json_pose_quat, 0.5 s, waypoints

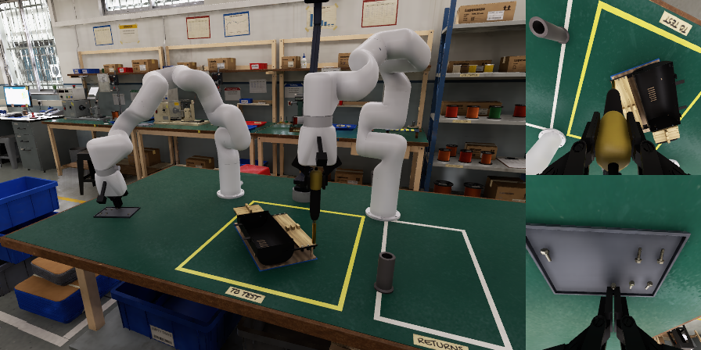R 379 -685 35, -25 -9 -96, 35 -94 0, 2. L 451 154 247, 0 0 -100, 35 -94 0, 35. Camera 1280 342 530, -88 -37 -30, -38 92 -2
{"right": {"position": [0.379, -0.685, 0.035], "rotation": [0.023, 0.975, 0.177, -0.132], "gripper": 0.002}, "left": {"position": [0.451, 0.154, 0.247], "rotation": [0.001, -0.984, -0.176, -0.002], "gripper": 0.035}}

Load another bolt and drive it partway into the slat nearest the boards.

{"right": {"position": [0.362, -0.607, 0.057], "rotation": [0.012, 0.964, 0.260, -0.054], "gripper": 0.000}, "left": {"position": [0.451, 0.154, 0.241], "gripper": 0.000}}
